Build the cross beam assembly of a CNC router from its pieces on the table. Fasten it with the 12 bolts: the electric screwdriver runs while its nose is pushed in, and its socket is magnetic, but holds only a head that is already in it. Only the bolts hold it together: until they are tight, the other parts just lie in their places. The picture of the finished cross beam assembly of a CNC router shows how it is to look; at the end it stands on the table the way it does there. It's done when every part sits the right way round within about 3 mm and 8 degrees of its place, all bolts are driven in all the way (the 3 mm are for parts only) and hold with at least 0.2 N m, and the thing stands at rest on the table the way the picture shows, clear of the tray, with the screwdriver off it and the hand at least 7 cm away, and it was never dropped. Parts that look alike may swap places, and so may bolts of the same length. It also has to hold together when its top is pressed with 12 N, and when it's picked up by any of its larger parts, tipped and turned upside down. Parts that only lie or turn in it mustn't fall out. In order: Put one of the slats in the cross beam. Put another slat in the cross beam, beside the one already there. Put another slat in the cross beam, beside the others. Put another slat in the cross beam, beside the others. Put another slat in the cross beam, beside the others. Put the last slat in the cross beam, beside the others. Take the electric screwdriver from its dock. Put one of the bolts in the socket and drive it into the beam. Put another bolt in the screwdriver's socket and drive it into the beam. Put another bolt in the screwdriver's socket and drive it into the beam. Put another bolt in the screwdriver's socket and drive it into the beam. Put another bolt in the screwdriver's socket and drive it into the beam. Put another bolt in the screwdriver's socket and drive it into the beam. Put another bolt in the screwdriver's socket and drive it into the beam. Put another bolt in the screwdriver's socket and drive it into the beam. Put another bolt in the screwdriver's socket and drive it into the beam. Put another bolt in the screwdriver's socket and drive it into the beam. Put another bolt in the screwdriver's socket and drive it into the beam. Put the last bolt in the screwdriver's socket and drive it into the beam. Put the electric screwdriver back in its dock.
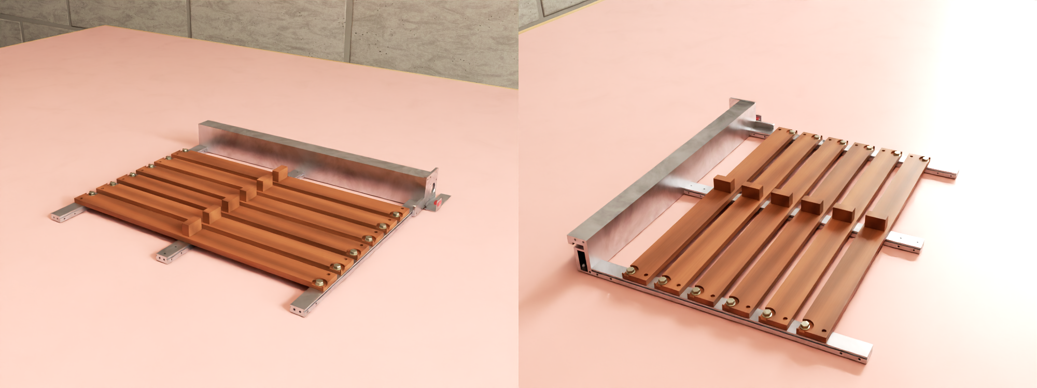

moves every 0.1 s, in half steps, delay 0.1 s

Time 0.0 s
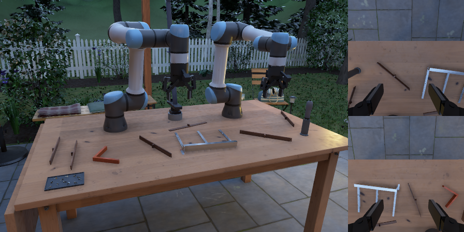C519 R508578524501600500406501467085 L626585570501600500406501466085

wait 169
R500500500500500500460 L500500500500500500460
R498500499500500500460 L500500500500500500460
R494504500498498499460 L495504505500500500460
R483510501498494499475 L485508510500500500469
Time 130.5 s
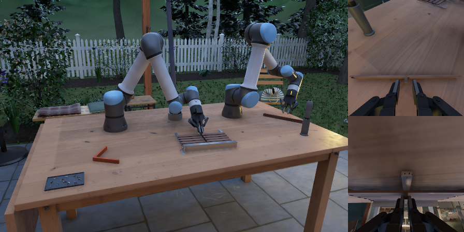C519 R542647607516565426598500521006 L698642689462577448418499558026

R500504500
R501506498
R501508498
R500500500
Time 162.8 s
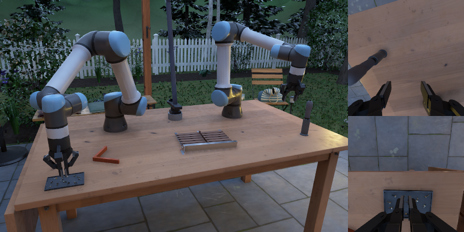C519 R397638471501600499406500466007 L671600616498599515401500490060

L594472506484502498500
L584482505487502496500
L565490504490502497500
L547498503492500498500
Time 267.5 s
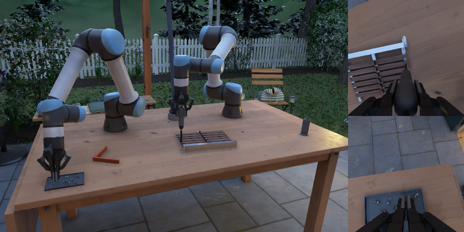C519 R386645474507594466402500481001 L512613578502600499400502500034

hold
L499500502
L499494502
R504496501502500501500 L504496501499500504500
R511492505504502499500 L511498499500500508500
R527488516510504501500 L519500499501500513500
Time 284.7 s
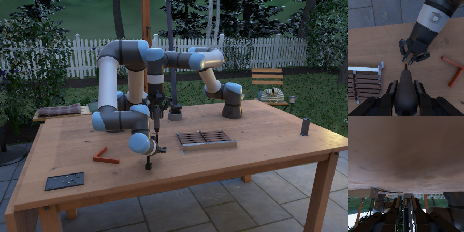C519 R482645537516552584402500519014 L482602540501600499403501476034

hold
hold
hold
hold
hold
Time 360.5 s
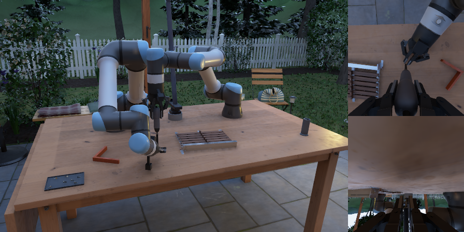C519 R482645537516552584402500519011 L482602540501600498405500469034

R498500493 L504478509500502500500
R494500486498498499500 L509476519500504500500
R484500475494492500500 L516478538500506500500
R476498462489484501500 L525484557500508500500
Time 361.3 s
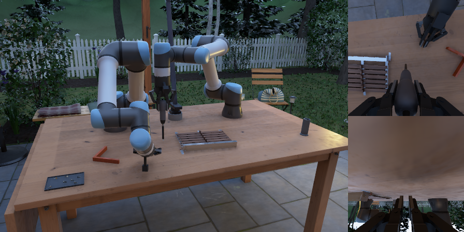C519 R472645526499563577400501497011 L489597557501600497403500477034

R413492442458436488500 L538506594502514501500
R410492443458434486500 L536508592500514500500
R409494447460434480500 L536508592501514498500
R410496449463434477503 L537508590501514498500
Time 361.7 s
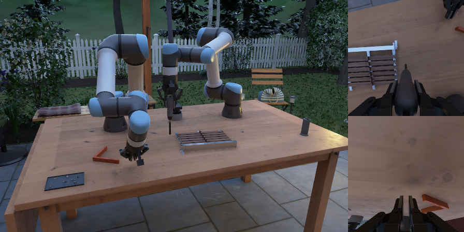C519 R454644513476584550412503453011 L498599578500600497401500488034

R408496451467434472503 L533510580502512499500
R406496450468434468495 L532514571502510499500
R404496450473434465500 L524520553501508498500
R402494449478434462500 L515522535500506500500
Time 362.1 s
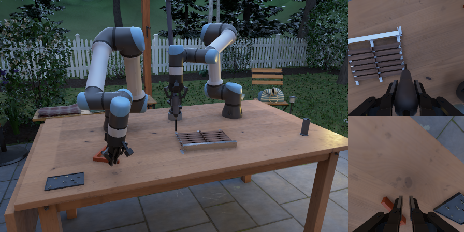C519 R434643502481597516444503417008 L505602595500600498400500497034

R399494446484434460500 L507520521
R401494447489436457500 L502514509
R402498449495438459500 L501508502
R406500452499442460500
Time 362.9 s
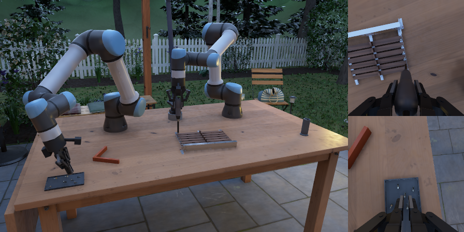C519 R396642482530595508528499404008 L508607601500600498400500500034

R493508496501494496500
hold
R500502500
hold
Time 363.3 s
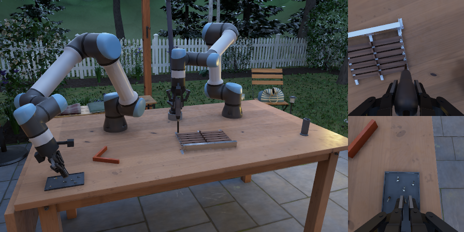C519 R393644480533594511533500406009 L507607601500600498400500500034

hold
hold
hold
hold
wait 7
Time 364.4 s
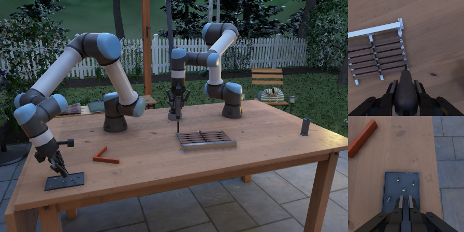C519 R393644480533594511533500406009 L508607601500600498400500500034

hold
hold
hold
hold
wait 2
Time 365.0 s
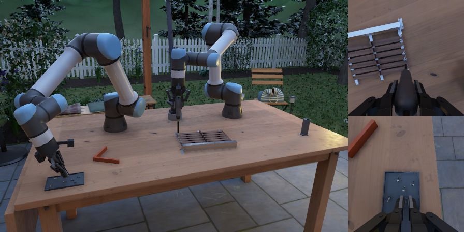C519 R393644480533594511533500406009 L508607601500600498400500500034

hold
L499500502
L499504502
L499506502
L500508500
L500508500
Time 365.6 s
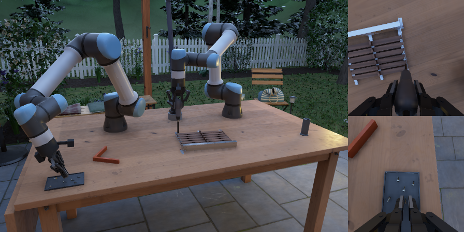C519 R393644480533594511533500406009 L507608601500600498400500500034

L500506500
L500502500
L500502500
L500502500
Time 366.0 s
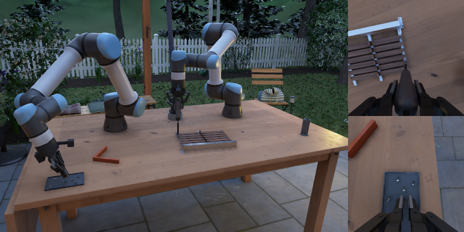C519 R393644480533594511533500406009 L507610601500600498400500500034

L500502500
hold
L500500500
L502500501
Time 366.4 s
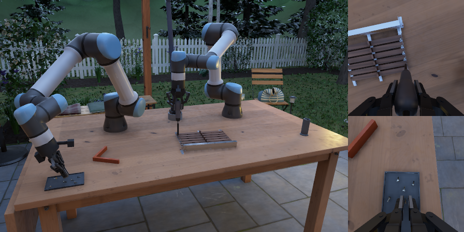C519 R393644480533594511533500406009 L507610601500600498400500500034

L502502501
hold
L500502500
L498502499
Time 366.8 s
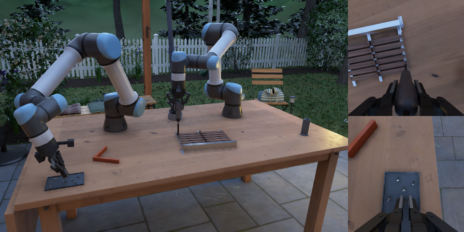C519 R393644480533594511533500406009 L508611601500600498400500500034

L500498500
hold
hold
hold
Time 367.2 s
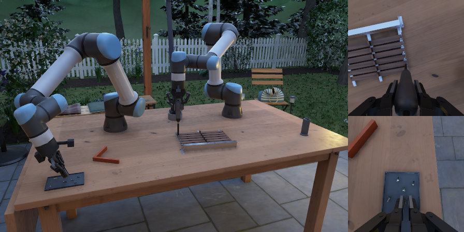C519 R393644480533594511533500406009 L508611601500600498400500500034

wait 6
L499500502
L497500503
L496500501
L496500499
L497500497
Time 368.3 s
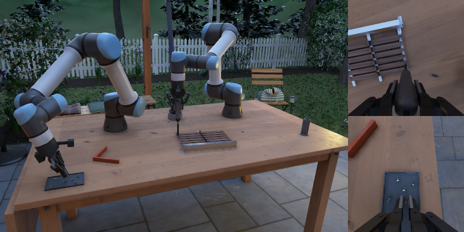C519 R393644480533594511533500406009 L507611601501600497400501500034

L499500496
L503500497
L504500501
hold
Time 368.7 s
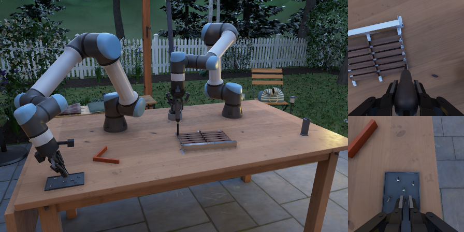C519 R393644480533594511533500406009 L507611601501600498400501500034

L501500502
L499500504
hold
L498500499
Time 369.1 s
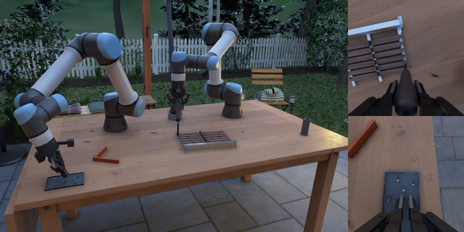C519 R393644480533594511533500406009 L507611601500600497400500500034

hold
L499500498
hold
hold
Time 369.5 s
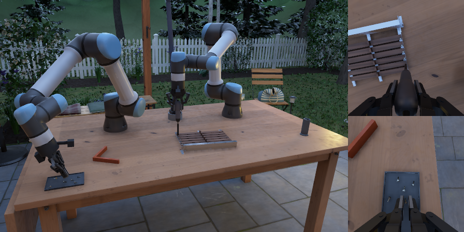C519 R393644480533594511533500406009 L507611601501600498400501500034

L500500500
hold
hold
hold
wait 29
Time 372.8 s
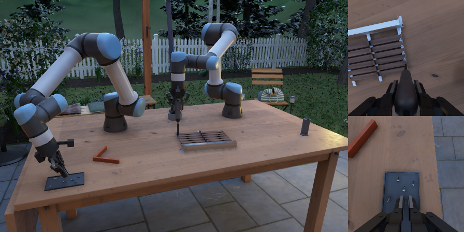C519 R393644480533594511533500406009 L507611601501600498400501500034

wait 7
L500502500
R500504500 L500504500
R500510500 L500506500
R502516501500502500500 L500508500
R502520501 L500510500
R501520502
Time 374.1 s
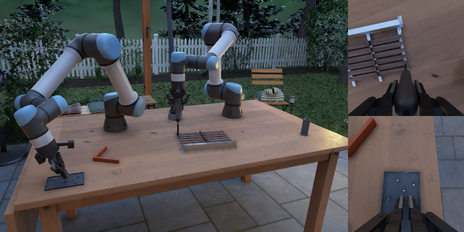C519 R393646480533594511533500406008 L507612601501600498400501500034

R499518502 L502508501
R498512499 L502508501
R500508500
L500508500
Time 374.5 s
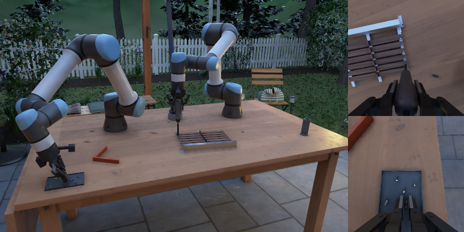C519 R393650481533594511533500405009 L507612601500600498400500500034

R499502502
R499504502
L502508501
hold
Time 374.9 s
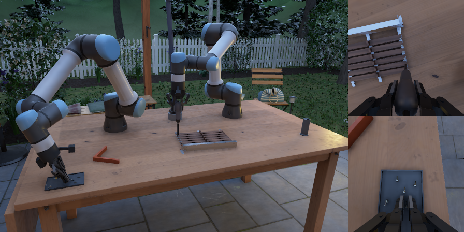C519 R393651481533594511532500405009 L507612601501600498400501500034

R500502500500502500495 L500508500
hold
R500504500500500500494
hold
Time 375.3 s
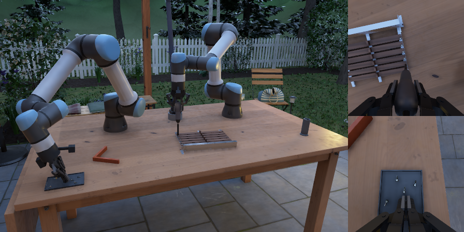C519 R393651481533594511532500405002 L507612601501600498400501500034

L500508500
hold
L500510500
hold
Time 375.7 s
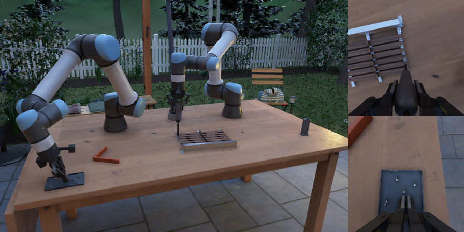C519 R393651481533594511532500405001 L507612601501600498400501500034

hold
L500510500
R502502501
hold
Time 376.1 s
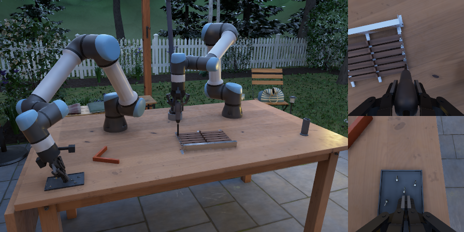C519 R393651481533594511532500405001 L507613601501600498400501500034

R500496500
R500484500
R500476500
R500474500
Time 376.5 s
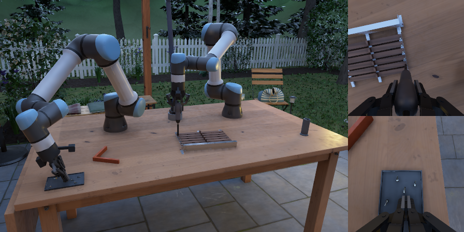C519 R393649481533594511532500405001 L507613601501600498400501500034

R500480500
R499486498
hold
R500500500
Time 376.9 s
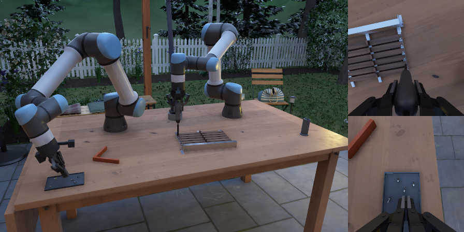C519 R393645481533594511532500405001 L507613601501600498400501500034

hold
hold
hold
hold
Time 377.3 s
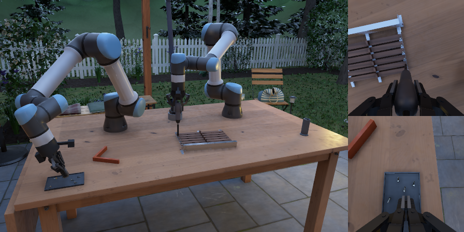C519 R393645481533594511532500405001 L507613601501600498400501500034

hold
hold
hold
hold
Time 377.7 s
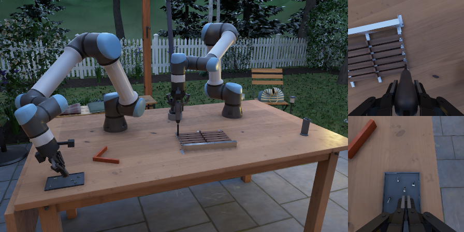C519 R393645481533594511532500405001 L507613601501600498400501500034

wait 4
L499500502
R502498501 L501494502
R506494502498504501500 L506496502499500504500
R515490506496508505500 L513500499499500510500
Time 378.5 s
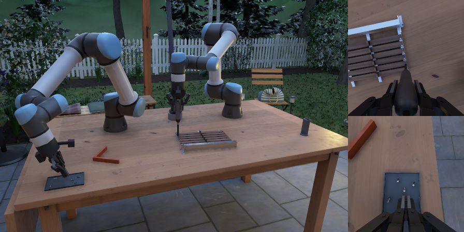C519 R393645481533594511532500405001 L508612601500600497400500500034

R530490517497518512500 L521500500500500515500
R548490528496528520500 L525502499501500517500
R568494538496540528500 L527504499501500519500
R583498545496550534500 L529504500500500521500
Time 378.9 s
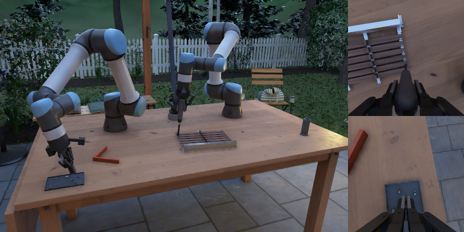C519 R401643485524597503516500401001 L512612601488599498401488500034

R590500549500554537500 L531506501500500523500
R592502549504556538500 L529508500500500521500
R591502551510558538500 L525508499501500519500
R589502553514558537500 L521506500499500516500
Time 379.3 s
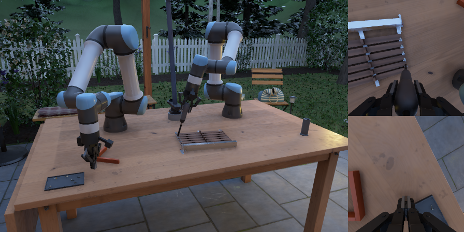C519 R420643496497600501475500403001 L519613601472596498404472500034

R585500551517558536500 L515502500501500511500
R585500551522558533500 L508498500500500506500
R584502549527558531500 L504494499
R584502547530558527500 L502490501
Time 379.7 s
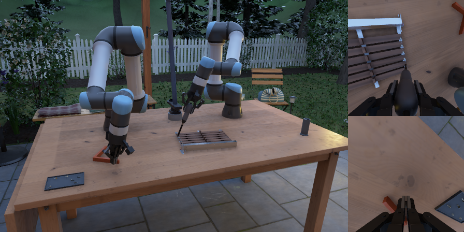C519 R439643507476595520436500423001 L522614601465594498406465500034

R581504550533558524500
R581506552536558521500
R582506557537560515500
R581504559540560512500
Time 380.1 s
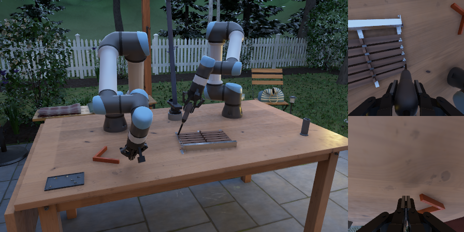C519 R457644518475582551410499456001 L522613601465594498406465500034

R581502559541560508500
R577504557541558503500
R570502553535554500500
R558502544530546496500
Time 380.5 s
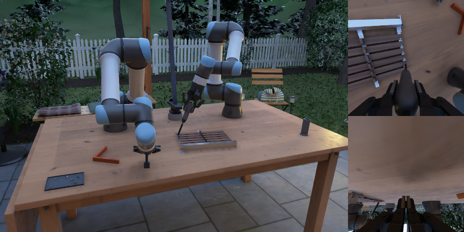C519 R474645531497563577400499497001 L522613601465594498406465500034

R542500529522532496500
R526502518514522496500
R512500510507512496500
hold
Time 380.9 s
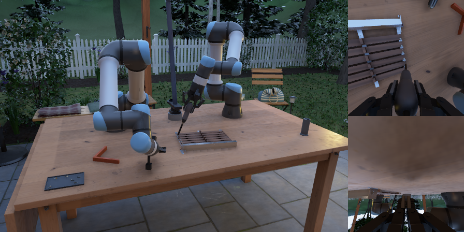C519 R482645537515552584402500517001 L522613601465594498406465500034

hold
hold
hold
hold
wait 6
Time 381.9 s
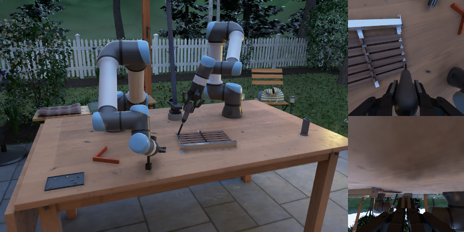C519 R482645537516551584402500518001 L522613601465594498406465500034

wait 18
L500494500
L501490498
L496482493
L488476482501498498500
L480472469501496496500
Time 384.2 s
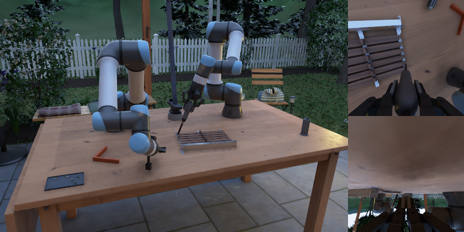C519 R482645537516551584402500518001 L521611601465594498406465500034

L468470453500494492500
L457468438499492489500
L451472426499490487500
L447476418500488485500
